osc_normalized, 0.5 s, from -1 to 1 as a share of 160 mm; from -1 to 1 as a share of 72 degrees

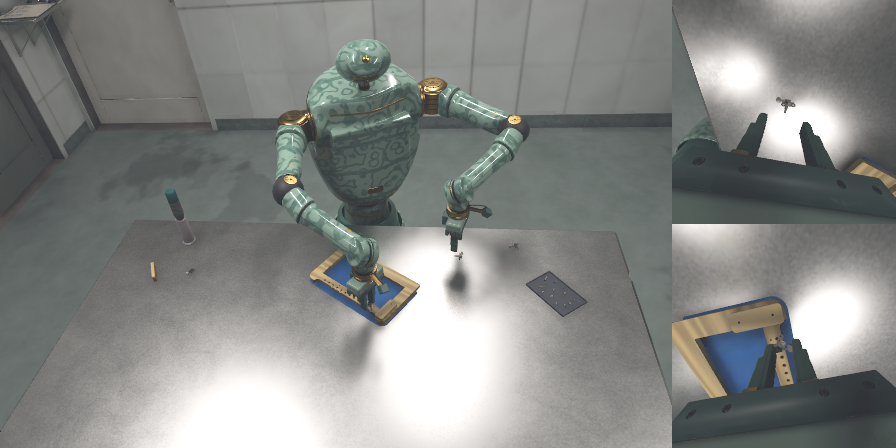R 639 -185 60, 0 0 -100, 55 -84 0, 24. L 506 155 63, 0 1 -100, 76 -64 0, 46. Base. Camera 1630 -417 1282, -74 13 -66, 26 96 -11

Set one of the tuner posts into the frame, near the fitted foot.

[-0.007, 0.020, -0.029, -0.024, 0.015, 0.006, 1.00, 0.000, 0.000, 0.000, 0.000, 0.000, 0.000, 0.16, 0.000, 0.000, 0.000]
